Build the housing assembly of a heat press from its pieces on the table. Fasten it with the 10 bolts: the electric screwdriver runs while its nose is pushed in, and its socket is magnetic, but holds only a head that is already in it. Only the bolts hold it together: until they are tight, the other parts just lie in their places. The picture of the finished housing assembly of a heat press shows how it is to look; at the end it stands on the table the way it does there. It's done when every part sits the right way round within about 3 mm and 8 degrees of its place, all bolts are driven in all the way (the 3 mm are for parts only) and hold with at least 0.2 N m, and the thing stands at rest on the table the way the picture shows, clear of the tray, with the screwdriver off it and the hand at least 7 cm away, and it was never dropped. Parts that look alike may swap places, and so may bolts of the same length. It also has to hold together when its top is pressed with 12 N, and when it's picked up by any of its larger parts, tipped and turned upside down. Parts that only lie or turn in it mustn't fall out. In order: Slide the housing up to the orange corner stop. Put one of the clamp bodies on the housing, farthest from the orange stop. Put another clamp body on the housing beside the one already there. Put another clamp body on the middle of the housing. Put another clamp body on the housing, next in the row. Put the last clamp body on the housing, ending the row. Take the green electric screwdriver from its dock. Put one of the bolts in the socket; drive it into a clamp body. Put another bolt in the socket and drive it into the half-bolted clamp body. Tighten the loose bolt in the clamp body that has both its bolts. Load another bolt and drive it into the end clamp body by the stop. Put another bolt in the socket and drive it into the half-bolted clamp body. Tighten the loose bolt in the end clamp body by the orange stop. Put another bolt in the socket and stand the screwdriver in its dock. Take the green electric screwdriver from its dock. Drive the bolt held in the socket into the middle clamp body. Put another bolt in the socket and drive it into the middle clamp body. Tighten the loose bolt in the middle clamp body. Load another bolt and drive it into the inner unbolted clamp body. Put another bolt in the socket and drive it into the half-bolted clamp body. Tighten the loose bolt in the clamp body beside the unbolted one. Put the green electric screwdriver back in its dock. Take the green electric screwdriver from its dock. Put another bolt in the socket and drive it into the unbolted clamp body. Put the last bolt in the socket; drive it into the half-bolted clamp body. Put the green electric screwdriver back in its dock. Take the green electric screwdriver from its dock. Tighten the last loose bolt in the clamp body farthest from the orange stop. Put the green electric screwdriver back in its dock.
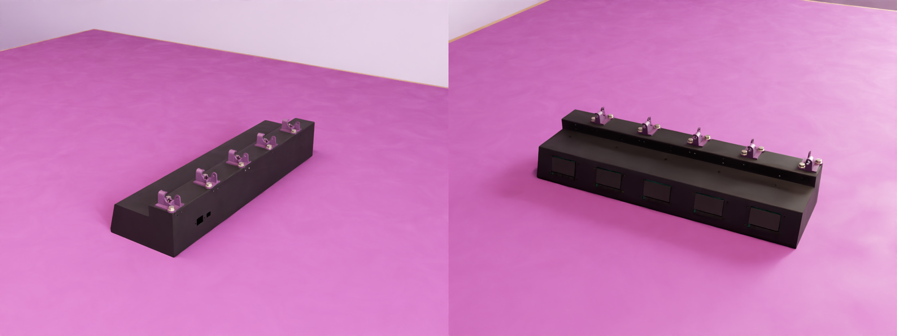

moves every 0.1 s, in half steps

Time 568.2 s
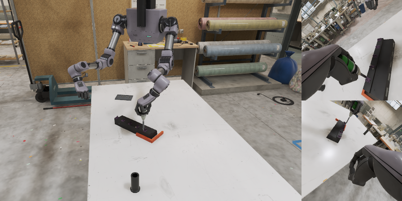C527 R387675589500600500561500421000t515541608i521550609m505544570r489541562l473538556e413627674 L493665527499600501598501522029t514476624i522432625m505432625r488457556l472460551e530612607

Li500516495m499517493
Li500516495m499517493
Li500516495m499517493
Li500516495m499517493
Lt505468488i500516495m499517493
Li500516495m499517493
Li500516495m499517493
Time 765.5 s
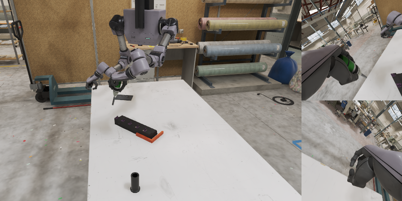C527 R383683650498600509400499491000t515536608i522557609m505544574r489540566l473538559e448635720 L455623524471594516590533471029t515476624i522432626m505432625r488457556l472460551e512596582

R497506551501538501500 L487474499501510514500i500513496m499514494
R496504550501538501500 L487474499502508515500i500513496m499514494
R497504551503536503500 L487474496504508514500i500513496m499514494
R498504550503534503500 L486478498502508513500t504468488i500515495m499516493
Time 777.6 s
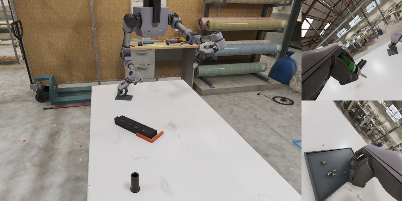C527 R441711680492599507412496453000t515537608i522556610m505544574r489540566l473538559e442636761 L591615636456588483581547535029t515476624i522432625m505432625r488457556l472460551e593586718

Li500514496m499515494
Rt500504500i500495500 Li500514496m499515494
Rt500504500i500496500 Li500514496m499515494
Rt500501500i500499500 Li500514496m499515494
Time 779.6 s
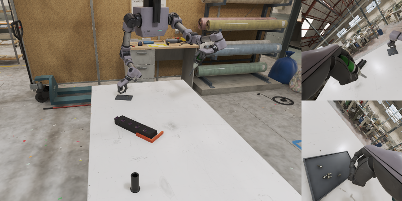C527 R440704679492599507412496453000t515540608i521551610m505544566r488542560l473539554e441636763 L591615636456588483581547535029t514476624i522432625m505432625r488457556l472460551e593586718

Li500514496m499515494
Lt504468488i500514496m499515494
Li500514496m499515494
Li500515496m499516494
Li500515496m499516494
Li500515496m499516494
Lt504469489i500515496m499516494
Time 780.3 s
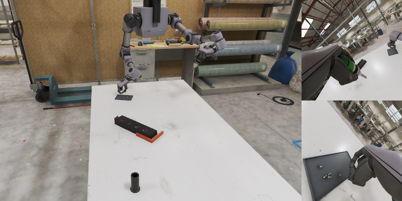C527 R440704679492599507412496453000t515540608i521551610m505544566r488542560l473539554e441636763 L591615636456588483581547535029t514476624i522432625m505432626r488457556l472460551e593586718

Li500514496m499515494
Lt504470489i500514496m499515494
Lt504470490i500514496m499515494
Li500514496m499515494
Li500514496m499515494
Lt504471490i500514496m499515494
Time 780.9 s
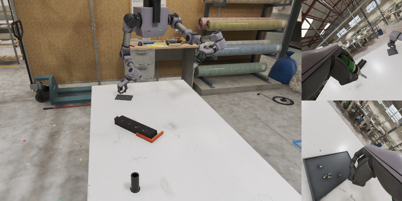C527 R440704679492599507412496453000t515540608i521551610m505544566r488542560l473539554e441636763 L591615636456588483581547535029t515476624i522432625m505432626r488457556l472460551e593586718

Li500514496m499514494
Li500514496m499514495
Lt504467488i500516496m499516494
Lt504465486i500517495m499517493
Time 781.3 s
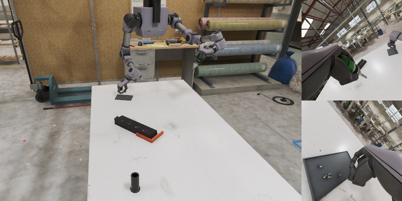C527 R440704679492599507412496453000t515540608i521551610m505544566r488542560l473539554e441636763 L591615636456588483581547535029t515476624i522432626m505432626r488457556l472460551e593586718

Lt503465487i500517495m499517493
R501496499 Lt503466487i500516495m499517493
R503486500501498499500 Lt503467488i500516495m499516493
R507478498504496498500 Lt504469489i500515496m499516494
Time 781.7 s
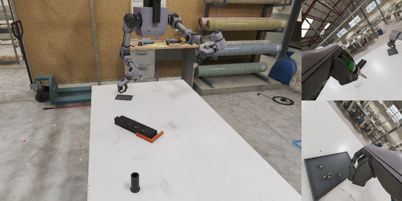C527 R441702679493599508412497453000t515540608i521551610m505544566r488542560l473539554e441636763 L591615636456588483581547535029t514476624i522432625m505432625r488457556l472460551e593586718

R510472495507492498500 Lt504470489i500514496m499515494
R518472489514486496500 Lt504470490i500514496m499515494
R526482486519482493500 Lt504471490i500514496m499514494
R533492484524478492500 Li500514496m499514494
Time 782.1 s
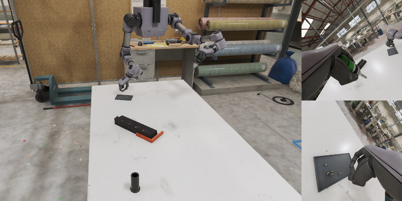C527 R445697678495598518418506443000t515540608i521551610m505544566r488542560l473539554e442636761 L591615636456588483581547535029t515476624i522432626m505432625r488457556l472460551e593586718

R537498485525474493500 Li500513496m499514494
R536500487524474492500 Li500514496m499514495
R536502487523472489500 Lt503470490i500514496m499514495
R536500484522472490500 Lt503469489i500514496m499515494
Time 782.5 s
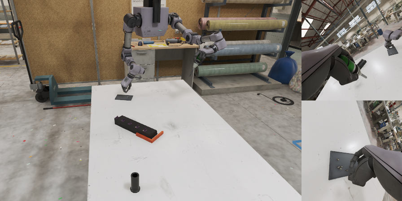C527 R453697675496594535432523430000t515540608i521551610m505544566r488542560l473539554e445639754 L591615636456588483581547535029t515476624i522432625m505432626r488457556l472460551e593586718

R537500485522472490500 Li500514496m499515494
R539500487521472489500t502504498 Lt503470489i500514496m499515494
R537500485519472488500 Li500514496m499515494
R536498484518472486500 Li500514496m499515494
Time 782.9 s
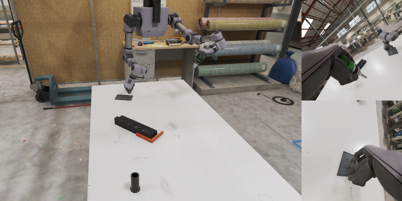C527 R461697673494588548451539422000t515540608i521551610m505544566r488542560l473539554e450640747 L591615636456588483581547535029t515476624i522432625m505432626r488457556l472460551e593586718

R535494485516472488500 Li500514496m499515494
R536492487516470488500 Li500514496m499515494
R538490488516470485500 Li500514496m499515494
R538490488515470486500 Li500514496m499515494
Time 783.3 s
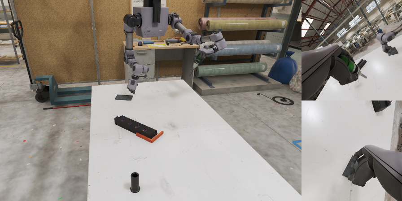C527 R469695671491582556473553419000t515540608i521551610m505544566r488542560l473539554e453641741 L591615636456588483581547535029t515476624i522432625m505432626r488457556l472460551e593586718

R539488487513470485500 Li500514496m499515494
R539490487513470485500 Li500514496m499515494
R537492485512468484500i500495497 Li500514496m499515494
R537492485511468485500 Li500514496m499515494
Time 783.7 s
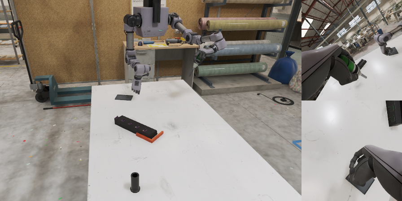C527 R477693668485578561499562421000t515540608i521551610m505544566r488542560l473539554e458641735 L591615636456588483581547535029t515476624i522432625m505432626r488457556l472460551e593586718

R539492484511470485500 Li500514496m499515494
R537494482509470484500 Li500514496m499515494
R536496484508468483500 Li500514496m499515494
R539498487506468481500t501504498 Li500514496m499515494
